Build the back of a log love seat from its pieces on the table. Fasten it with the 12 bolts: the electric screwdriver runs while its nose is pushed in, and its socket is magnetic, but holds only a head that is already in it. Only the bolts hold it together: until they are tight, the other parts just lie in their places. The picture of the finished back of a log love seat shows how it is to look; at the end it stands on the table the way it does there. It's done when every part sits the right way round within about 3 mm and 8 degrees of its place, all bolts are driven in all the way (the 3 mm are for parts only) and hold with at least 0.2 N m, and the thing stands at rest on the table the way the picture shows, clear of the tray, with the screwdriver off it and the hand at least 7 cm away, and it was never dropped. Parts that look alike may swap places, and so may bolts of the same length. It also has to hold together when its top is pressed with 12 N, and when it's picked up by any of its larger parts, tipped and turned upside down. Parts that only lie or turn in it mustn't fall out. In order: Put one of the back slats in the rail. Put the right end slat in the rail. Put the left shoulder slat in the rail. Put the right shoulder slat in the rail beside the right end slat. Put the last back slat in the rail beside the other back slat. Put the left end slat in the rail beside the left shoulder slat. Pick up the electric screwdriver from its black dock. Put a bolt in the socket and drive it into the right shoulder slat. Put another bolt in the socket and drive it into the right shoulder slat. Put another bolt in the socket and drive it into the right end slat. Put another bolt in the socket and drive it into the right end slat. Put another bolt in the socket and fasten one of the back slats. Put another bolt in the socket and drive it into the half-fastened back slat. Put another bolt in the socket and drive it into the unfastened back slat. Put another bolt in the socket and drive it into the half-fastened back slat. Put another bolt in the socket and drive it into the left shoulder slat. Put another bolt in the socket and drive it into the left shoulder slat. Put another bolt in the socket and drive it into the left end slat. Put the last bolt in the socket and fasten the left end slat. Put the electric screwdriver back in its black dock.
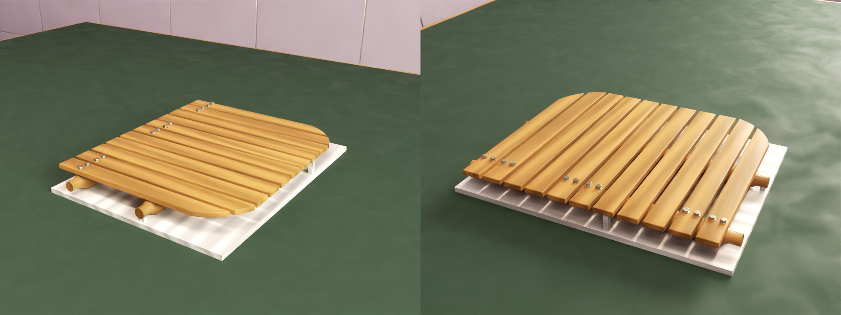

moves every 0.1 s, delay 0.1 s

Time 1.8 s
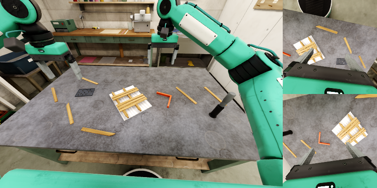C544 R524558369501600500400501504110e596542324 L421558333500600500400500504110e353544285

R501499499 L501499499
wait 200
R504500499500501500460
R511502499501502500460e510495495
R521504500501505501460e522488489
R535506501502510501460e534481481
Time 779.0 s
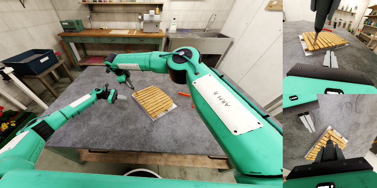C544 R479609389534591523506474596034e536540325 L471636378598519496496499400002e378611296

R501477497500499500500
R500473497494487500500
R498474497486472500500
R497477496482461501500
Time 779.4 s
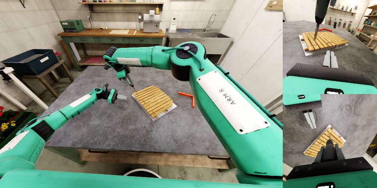C544 R478601388531593521493480598034e538536325 L471636378598519496496499400002e378611296

R496480495481455502500
R496484494483453504500
R494486493484451505500
R493486491486451506500
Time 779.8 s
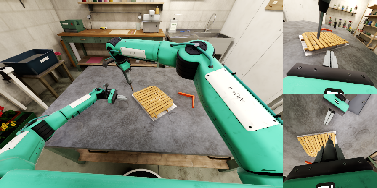C544 R476594386517598512434502575034e543535325 L471636378598519496496499400002e378611296

R491487489489452506500e504503502
R491491488491457506500
R491495489494465506500
R494502492496478505500
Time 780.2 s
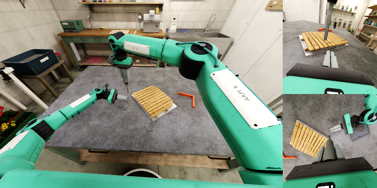C544 R472590382503600502402503518034e547536327 L471636378598519496496499400002e378611296

R498507495498490502500
R500506497
R500502498
hold
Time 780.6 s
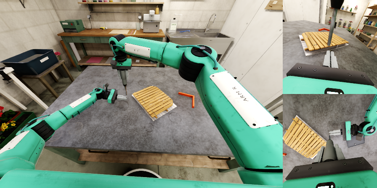C544 R470592381500600500400500504034e548539327 L471636378598519496496499400002e378611296

hold
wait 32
L501498499
L501496501
L501494503
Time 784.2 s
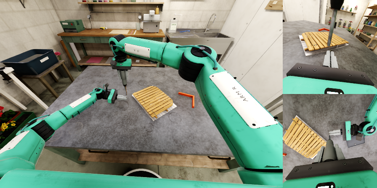C544 R470593381500600500400500504034e547539327 L471636378598519496496499400002e378611296

L501493504
L501492504
L501493502
L501494500
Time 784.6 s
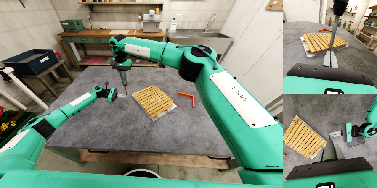C544 R470593381500600500400500504034e547539327 L471634380598519496496499400002e378610298

L501495499
L501495499
L501497500
R501498499500503500500
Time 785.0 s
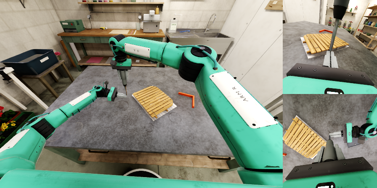C544 R470592381500600500400500504034e547539327 L471632380598519496496499400002e378609298

R501499498501519500500
R501499497501537500500 L500498498
R502498497500549500500
R502498498500553500500 L502497498
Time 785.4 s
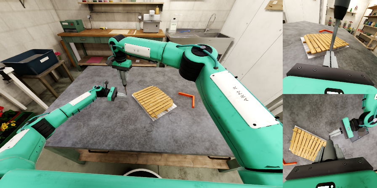C544 R470592381500600501408500539034e548538327 L471632380598519496496499400002e378609298

R501498499500554500500e495495498
R500498499500555500500 L502498500
R499498498501555501500 L500499500
R499498498501554501500
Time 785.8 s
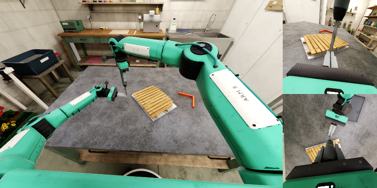C544 R470593381501600500464500593034e547536326 L471632381598519496496499400001e378609298

R500498499500555501500
R501497499500548501500 L501498498
R501498499501515501500
R501498499501482501500
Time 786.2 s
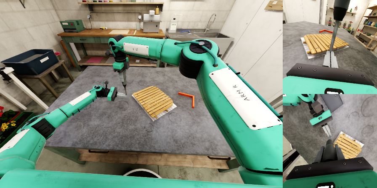C544 R470593381500600500533500594034e546534326 L471632380598519496496499400001e378609298

R501498499501478500500
hold
hold
hold
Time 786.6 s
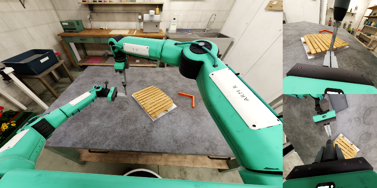C544 R470593381501600500511500599034e546535326 L471632380598519496496499400002e378609298

hold
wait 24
L502499499500500500515
L502499499500500500508
L501499499
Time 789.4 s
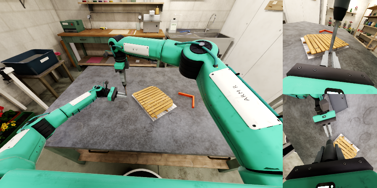C544 R470593381501600500511500599034e546535326 L471632380598519496496499400016e378609298

hold
R502497499
R505493499 L494500499
R509489501 L486502501501500501500
R519492511 L477505507505501507500
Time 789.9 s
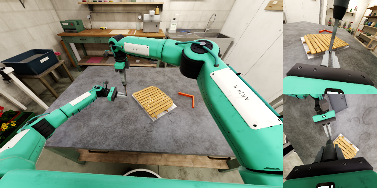C544 R471592381501600501511499599034e547534326 L470633380598519496496499400010e378609298

R529500522 L471507514509501514500
R536509530 L470508519513502520500
R536514533 L472508521515504524500
R530517528 L474505522516506527500
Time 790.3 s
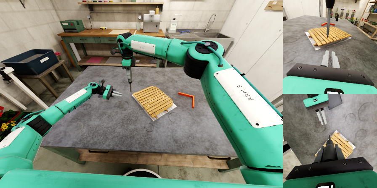C544 R481592390500600500511500599034e551536327 L459636386593536498494510401010e376604300

R523518520500500500500 L473505522516507528500
R514515511 L473504522516508529500
R506511504 L474503522515510530500
R501505499 L475502522513511530500
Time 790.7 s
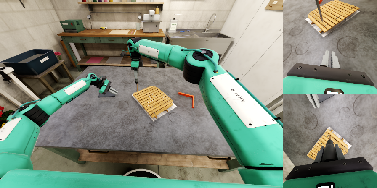C544 R491600399500600500511500599034e552542328 L447639395572570502476527407010e376592306

L475502522511512530500
R501498498 L473502521509513530500
L472501521508513529500
L471502522506513528500
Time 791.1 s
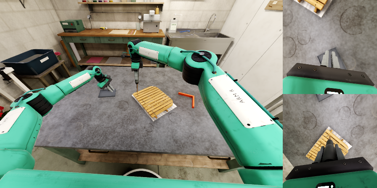C544 R491602400501600500511500599034e552543329 L433641406531595506445523419010e384580317

L472502523505513527500
L475504522503511523500
L479507519501508517500
L486510512501505510500
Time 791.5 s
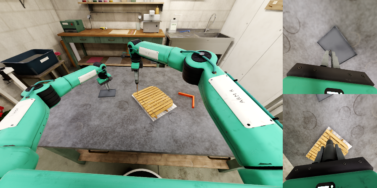C544 R490602400501600500511500599034e552543329 L422642415501600509429507430010e391576322

L495511505
L500508500500500501500
hold
L502499498
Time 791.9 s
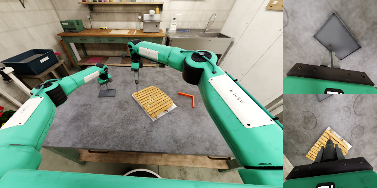C544 R490602400501600500511500599034e552543329 L418646419492599509425500433010e397576325

hold
hold
hold
hold
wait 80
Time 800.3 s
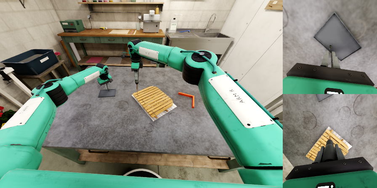C544 R490602400501600500511500599034e552543329 L418646419492599509426500433010e397577325

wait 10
R500498498
R497499498
R495501498
R496502498
R498501498
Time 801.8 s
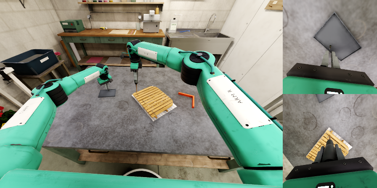C544 R489603400500600500511500599034e551544329 L418646419492599509426500433010e397577325

R500500498
R501500498 L502499497
R501501498 L505500494498499498500
R501501498 L508501491496497497500
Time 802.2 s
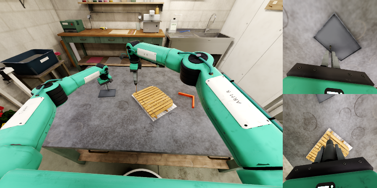C544 R488604399501600500511500599034e550545329 L419647418492599509426500433010e397577325

R501500498 L510502489495496495500
R501500498 L509504490495497495500
L506506493496497496500
R501499498 L505506495
